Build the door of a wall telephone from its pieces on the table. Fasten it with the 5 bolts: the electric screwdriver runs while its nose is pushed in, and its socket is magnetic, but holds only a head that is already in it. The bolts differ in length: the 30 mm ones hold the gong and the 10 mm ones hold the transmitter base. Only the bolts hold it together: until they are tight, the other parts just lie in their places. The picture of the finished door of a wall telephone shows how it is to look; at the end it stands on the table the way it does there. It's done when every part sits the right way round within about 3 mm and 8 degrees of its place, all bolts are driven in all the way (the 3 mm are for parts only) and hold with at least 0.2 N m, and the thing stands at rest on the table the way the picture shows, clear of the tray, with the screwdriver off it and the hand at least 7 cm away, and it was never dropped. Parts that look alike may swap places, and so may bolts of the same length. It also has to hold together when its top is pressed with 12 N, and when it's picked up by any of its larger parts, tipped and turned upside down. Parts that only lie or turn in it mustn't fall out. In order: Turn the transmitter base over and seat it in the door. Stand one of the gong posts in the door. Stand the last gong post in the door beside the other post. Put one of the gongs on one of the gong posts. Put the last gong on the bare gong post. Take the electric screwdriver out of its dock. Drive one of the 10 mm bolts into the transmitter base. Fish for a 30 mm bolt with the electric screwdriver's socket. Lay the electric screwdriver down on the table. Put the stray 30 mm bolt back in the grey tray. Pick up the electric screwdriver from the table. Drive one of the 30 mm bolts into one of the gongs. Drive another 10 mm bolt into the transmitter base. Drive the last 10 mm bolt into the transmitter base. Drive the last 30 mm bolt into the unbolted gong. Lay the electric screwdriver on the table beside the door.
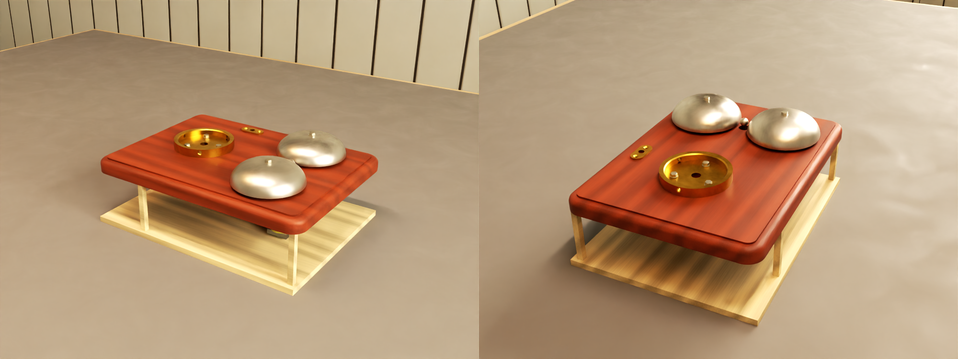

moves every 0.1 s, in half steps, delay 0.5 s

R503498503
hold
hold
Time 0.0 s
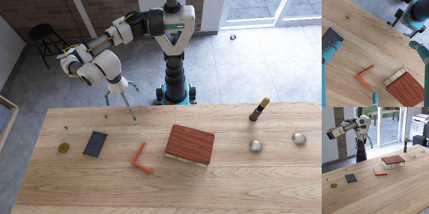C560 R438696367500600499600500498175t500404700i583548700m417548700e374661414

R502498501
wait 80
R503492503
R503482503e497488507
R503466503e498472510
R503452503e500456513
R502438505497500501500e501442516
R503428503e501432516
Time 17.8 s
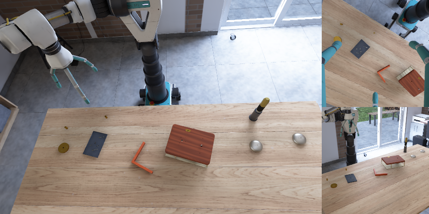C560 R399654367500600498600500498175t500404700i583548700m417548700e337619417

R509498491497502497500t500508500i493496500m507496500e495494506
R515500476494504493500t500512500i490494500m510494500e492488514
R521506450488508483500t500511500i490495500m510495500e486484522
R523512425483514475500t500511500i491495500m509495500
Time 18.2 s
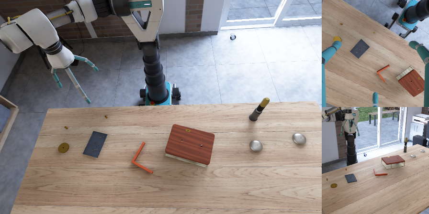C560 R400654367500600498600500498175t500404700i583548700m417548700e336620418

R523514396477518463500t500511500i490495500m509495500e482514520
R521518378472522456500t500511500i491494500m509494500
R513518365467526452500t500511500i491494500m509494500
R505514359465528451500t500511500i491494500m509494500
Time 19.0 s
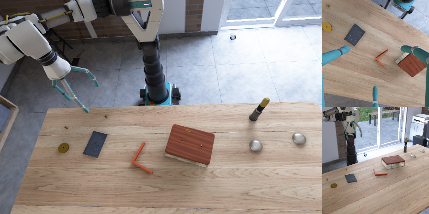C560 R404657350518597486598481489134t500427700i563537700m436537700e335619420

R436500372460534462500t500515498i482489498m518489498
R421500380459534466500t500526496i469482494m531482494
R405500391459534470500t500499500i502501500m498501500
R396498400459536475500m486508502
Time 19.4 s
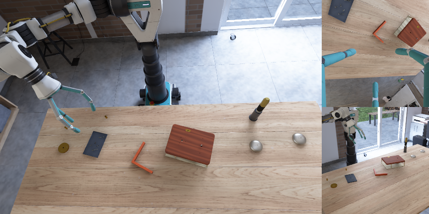C560 R405659329536587467588457482109t500440700i553531700m447531700e333627422

R386498413460536477500t500484502
R379498423460536482500
R371500436461536484500
R366500447461538489500
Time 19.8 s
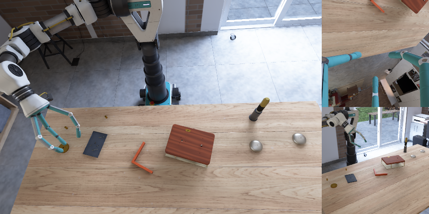C560 R397658305546569444573435479074t500455699i537521699m463522699e331634424

R363498459464538492500
R361498467465538495500
R358498479468538498500
R358500488470540499500
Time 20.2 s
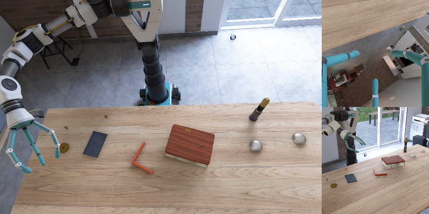C560 R377657286540545421557420483089t500449699i544526699m456525700e329642429

R356498498471542502500
R359498506472542503500
R359500515475542506500
R361502520479542508500
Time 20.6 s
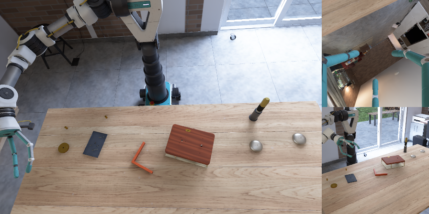C560 R353656277525526407550414489090t500449700i544526699m456526700e328648433

R361504529481544509500
R365506535484546510500
R368510543487546509500
R371510551491548509500
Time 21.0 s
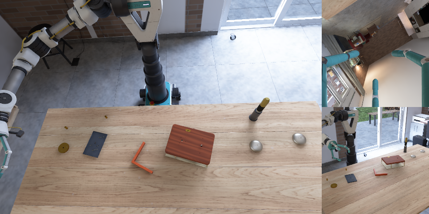C560 R328655275504510401548413493090t500449700i544526699m456526700e327655437

R374516559496548509500
R374520563500550509500
R379528568505550509500e498496505
R384536570510550507500
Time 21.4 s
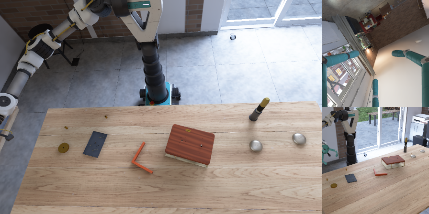C560 R303656279480499402550414491090t500449700i544526699m456526700e328660440

R391546575517550506500
R399558577523550502500
R410572577531548499500
R424584575539544496500
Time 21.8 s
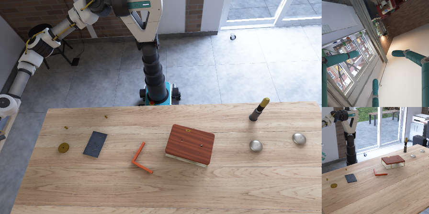C560 R280658288456494410551416481090t500449700i544526699m456526700e326659442

R443598571548538491500
R463606567552532487500
R486614560558524483500e511502476
R507618552561518477500
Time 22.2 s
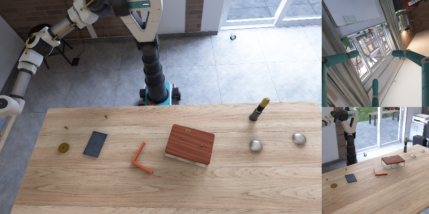C560 R259666301434498425546420461090t500449700i544526699m456526700e325659444

R528620544564508475500
R549622538564500470500
R565618530564490470500
R579610525561484467500
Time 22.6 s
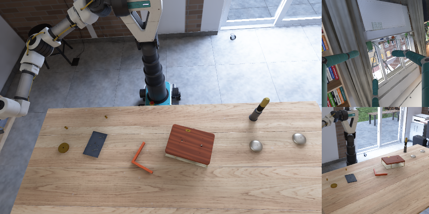C560 R247682314419516444532432434090t500449700i544526699m456526700e326660443

R592600520560478466500
R603592514556472464500
R616582511553466465500
R620574511550462463500e514498469
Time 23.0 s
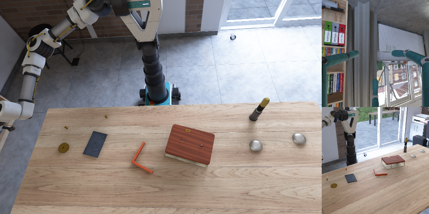C560 R249704322420544459520455413090t500449700i544526699m456526700e327660440

R626564514547458464500
R629556515543456463500
R635548518539452463500
R638540521537450462500
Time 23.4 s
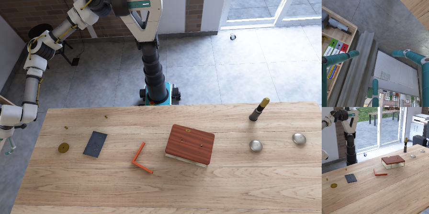C560 R263724326434569470524482405090t500449700i544526699m456526700e329660436

R641532523534448460500
R641524523531448461500
R631520521527452464500
R615514518523458469500e523502469
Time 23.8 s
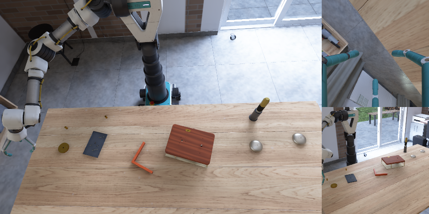C560 R284737328455587479544501410090t500449700i544526699m456526700e331660433

R587510516518468475500
R563506511513476482500
R537504510
R520500505504494495500
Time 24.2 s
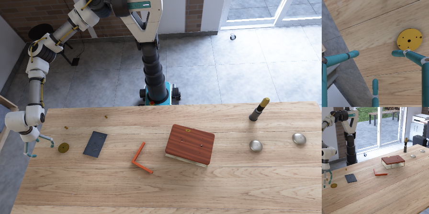C560 R308745331480597488568505427090t500449700i544526699m456526700e332660431

hold
hold
hold
hold
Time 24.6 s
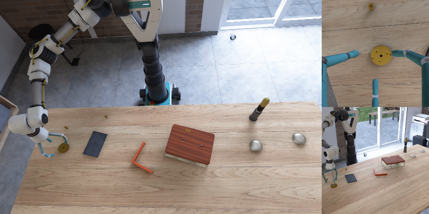C560 R326748334497600497582501443090t500449700i544526699m456526700e335661427

hold
hold
hold
hold
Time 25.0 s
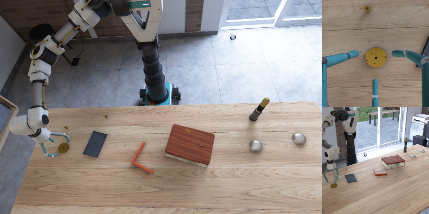C560 R328748334499600499584500445090t500449700i544526699m456526700e336661426

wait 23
R501500503t500505500i496497500m504498500
R501508503
R503518503t500505500i496498500m504498500
R505530504501500498500t500503500i496498500m504498500
R505534504t500510498i487493498m513492498
R505534504t500517497i479488496m521488496
R504530502498500499500t500498500i502501500m498501500
R504524502i510506502
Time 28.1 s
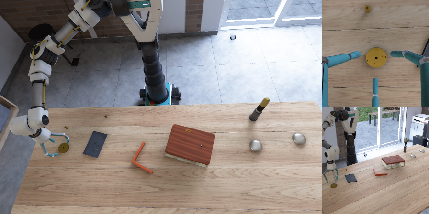C560 R328749334499600499583500445082t500453700i541523699m459524700e336661426

R504518502
R501514503
R501508503
hold
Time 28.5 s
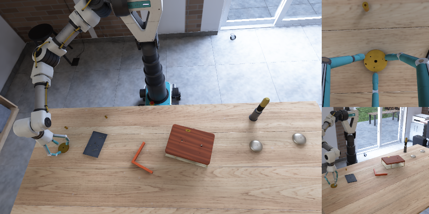C560 R328755334500600499583500445047t500467697i525514697m475514697e337663425

hold
hold
hold
hold
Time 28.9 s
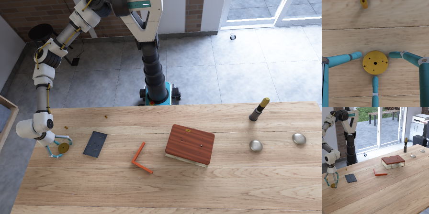C560 R328759334500600499583499445075t500456699i538522699m462522699e338665425

hold
Ri501500500
Rt500502500i498499500m502499500
Rt500505500i496498500m504498500
hold
Rt500502500i496498500
R501496503t500507499i489493498m510494498
Rt500514498i481489497m518490497
Rt500514498i482490497m517490497
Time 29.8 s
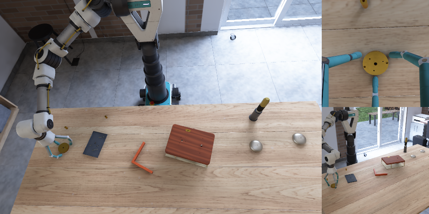C560 R328759334500600498583499445074t500457699i538522699m462521699e338665425

R501496503t500515497i480489495m520489495
Rt500515497i479488495m521488495
R504498502t500514497i480489495m520489495
R504498502t500513497i481489495m519489495
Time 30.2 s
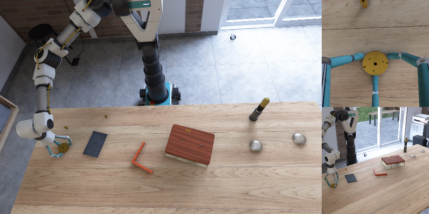C560 R328759334500600499584499445060t500464699i532518699m469518698e338665425

Ri482490496m518490496
R503500503t500512498
hold
R503498503t500514497i480489495m520489495
Rt500515497i479489495m521488495
Rm522488494
Ri478489494
hold
R502498501
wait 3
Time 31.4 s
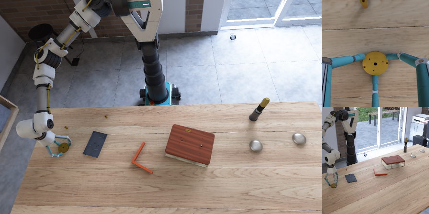C560 R328759334500600498584499445057t500465698i530517699m469517699e338665425

hold
R501494503
R501490503
R501482503
R502472501m522489494
R504468502
R504468502i479488494
R504476502
R503480503
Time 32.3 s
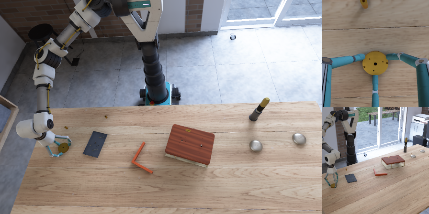C560 R328759334500600499584499445057t500465698i530518699m469517699e338665425

hold
hold
hold
R502496501m522488494
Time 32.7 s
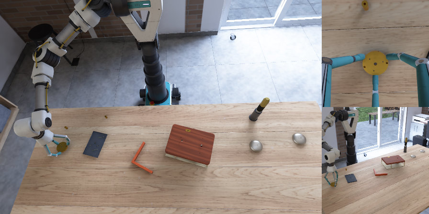C560 R328755334500600498584499445057t500465698i530518699m470518699e337664426

hold
hold
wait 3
R505494502
R512492503
